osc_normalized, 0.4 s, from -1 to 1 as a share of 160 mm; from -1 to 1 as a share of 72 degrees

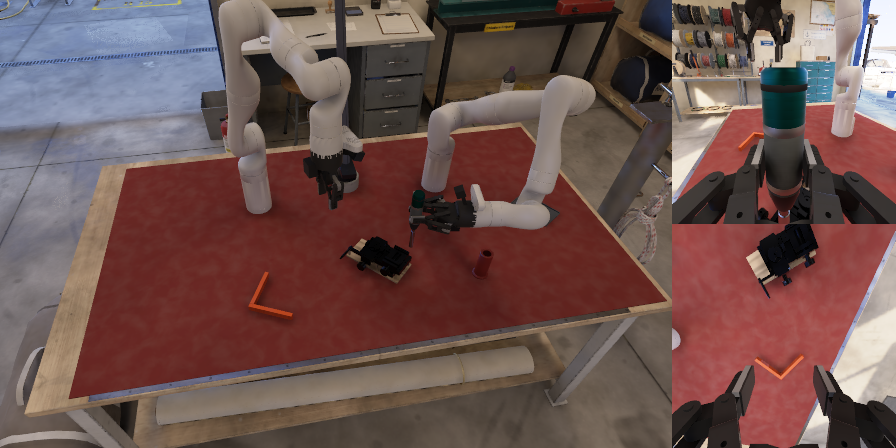R 444 -135 357, 1 0 -100, 96 27 1, 58. L 445 117 248, -18 -98 -1, -98 18 0, 33. Camera 1264 -256 1093, -69 12 -71, 17 98 0

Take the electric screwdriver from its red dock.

[-0.088, 0.510, 0.216, 0.001, 0.000, 0.033, -0.36, -0.116, -0.528, -0.021, -0.009, 0.002, -0.101, 0.46]
